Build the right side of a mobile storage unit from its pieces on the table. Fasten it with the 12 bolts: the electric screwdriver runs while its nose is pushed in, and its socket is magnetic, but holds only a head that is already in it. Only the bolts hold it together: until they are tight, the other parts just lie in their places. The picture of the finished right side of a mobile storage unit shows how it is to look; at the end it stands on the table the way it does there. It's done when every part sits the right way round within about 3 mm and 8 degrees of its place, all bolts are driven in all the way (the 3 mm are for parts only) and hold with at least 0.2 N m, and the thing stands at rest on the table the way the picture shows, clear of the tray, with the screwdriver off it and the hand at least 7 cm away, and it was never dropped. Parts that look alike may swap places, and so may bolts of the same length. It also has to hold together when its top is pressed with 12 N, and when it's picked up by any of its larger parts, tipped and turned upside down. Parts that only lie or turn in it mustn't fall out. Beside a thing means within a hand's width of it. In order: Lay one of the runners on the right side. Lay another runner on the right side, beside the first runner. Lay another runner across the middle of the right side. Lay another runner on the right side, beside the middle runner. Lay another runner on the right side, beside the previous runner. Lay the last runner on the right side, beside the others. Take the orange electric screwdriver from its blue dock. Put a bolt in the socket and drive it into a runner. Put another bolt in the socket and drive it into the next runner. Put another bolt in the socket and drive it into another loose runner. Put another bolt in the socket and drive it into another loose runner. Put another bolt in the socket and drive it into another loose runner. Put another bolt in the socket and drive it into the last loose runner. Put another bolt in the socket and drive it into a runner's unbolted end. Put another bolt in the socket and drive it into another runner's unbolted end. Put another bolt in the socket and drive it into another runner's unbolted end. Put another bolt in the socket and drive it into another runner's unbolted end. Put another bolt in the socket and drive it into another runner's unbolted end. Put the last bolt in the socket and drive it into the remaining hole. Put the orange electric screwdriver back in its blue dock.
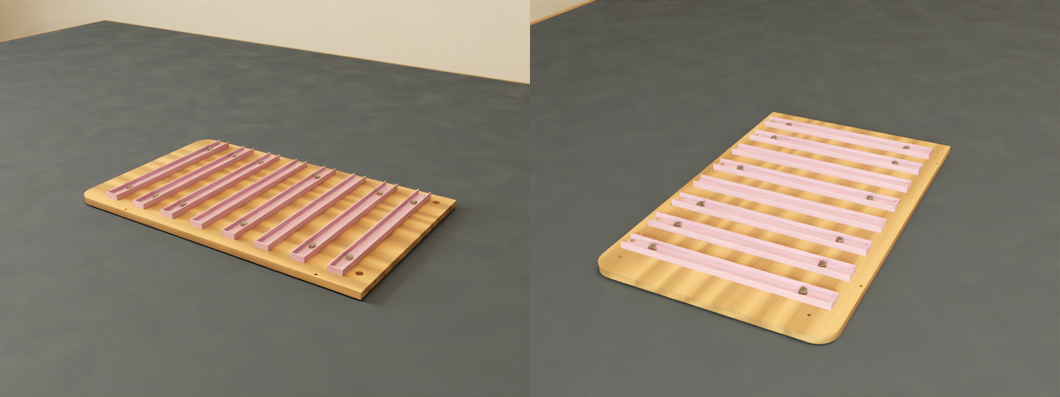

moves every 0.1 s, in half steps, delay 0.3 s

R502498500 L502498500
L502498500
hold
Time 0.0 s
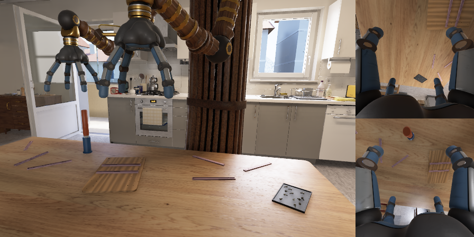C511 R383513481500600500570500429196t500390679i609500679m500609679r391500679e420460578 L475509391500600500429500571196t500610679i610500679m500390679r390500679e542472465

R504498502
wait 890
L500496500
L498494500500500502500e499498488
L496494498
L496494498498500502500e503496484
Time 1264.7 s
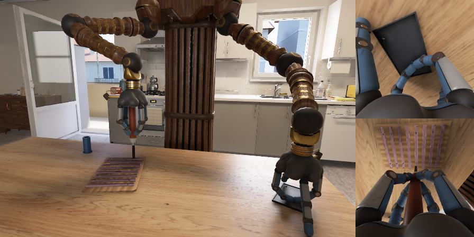C511 R453557458498600496570505572021t500480679i521497678m503521677r481503677e375441510 L598602402501600506597500474000t500507662i631500669m500492663r356500659e627485488

Li500500499
Li497500501
hold
hold
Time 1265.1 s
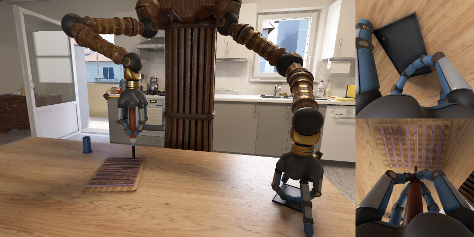C511 R453557458498600495569505572021t500480679i521497678m503521677r481503677e375441510 L598602402501600506597500474000t500507663i629500670m500492663r356500659e626485488

Li499500501
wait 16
Rr537499473
hold
hold
hold
Rm498460471
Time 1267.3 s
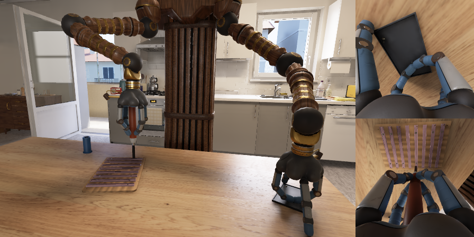C511 R453557458498600496570505572021t500480679i521497678m503521677r481503677e375441510 L598602402501600506597500474000t500507663i627500671m500492663r356500659e626485488

hold
Ri458502468
Rr537498473
hold
hold
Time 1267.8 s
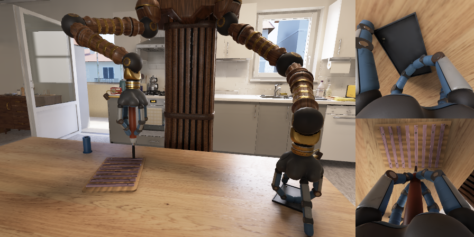C511 R453557458498600496570505572021t500480679i521497678m504521677r481503677e375441510 L598602402501600506597500474000t500507663i627500671m500492663r356500659e626485488

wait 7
Rm497460470
hold
hold
hold
Lm501503497
hold
hold
hold
Rt500528481
hold
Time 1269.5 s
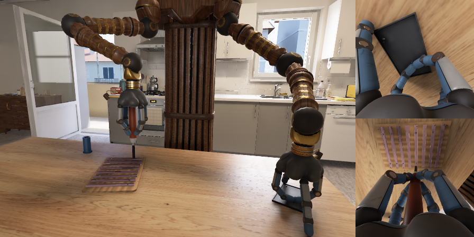C511 R453557458498600496569505572021t500480679i521497678m504521677r481503677e375441510 L598602402501600506597500474000t500507662i627500671m501492662r356500659e626485488

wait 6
R500494502500500496500 L499500506m500504498
R500492500499502492500 L499498506
R500488496497506484500 L499490506
R505482492498510476500 L499482506t500498498
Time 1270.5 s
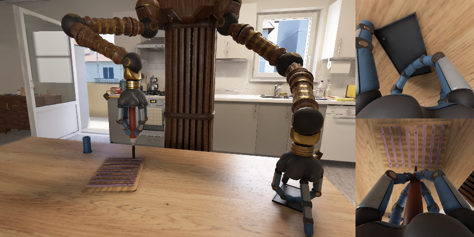C511 R453557458499600496570504572021t500480679i521497678m504521677r481503677e374441511 L598602402501600506597500474000t500507662i627500671m501492662r356500659e626485488

R505480490497512470500 L495466506504496500500r508500506
R505478488495512467500 L487452507504494500500r508500506
R503480488497514466500 L471450511506486505500r508500505
R505480486497514466500e474538550 L452460516509478509500r508500505e493494487
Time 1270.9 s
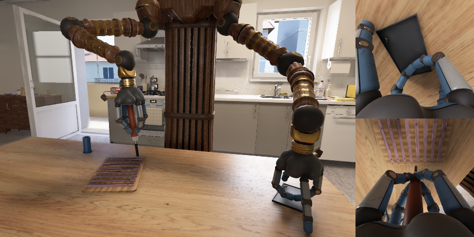C511 R455554455515599494574493567021t500480679i521497678m504521677r481503677e367445519 L598598403501600507597501475000t500507663i626500672m501492663r363500665e628484488

R505482486497512466500r537497472 L442468521513472511500r506500504
R505482486497512466500 L438466523513470511500
R505482488499512466500 L438466525513470511500
R507482489501512466500 L437466527513470511500e488506495
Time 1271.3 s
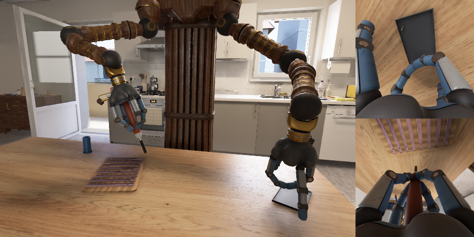C511 R457550452539591489576475560021t500480679i521497678m504521677r481503677e361453531 L589589406495599513599507491000t500507663i626500672m501492663r372500671e630482488

R507482489501512466500 L439468527513470511500
R507482487501510466500e509562537 L441470527513470513500
R507482487501510468500 L437476527515470513500
R507484489501510470500 L435480526517470512500
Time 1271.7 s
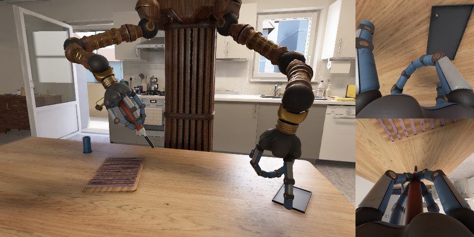C511 R459546448560579485572455553021t500480679i521497678m504521677r481503677e359465542 L574582411483597520598514516000t500507663i626500672m501492663r374500672e629484489

R507488493500506476500 L431482526517472510500e476514496
R504490498499504484500 L429482526517472510500
R502492500 L429484526519472508500
L431486526522474506500
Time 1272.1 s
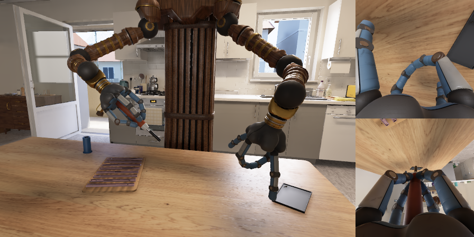C511 R461542445575564482564439548021t500480679i521496678m504521677r481503677e362477550 L559577417470592525590519540000t500507663i626500672m501492663r374500672e627488490

R500498502 L431488526524476506500e465512487
L431490526524476506500
L429488526524476506500
L429486526524476506500
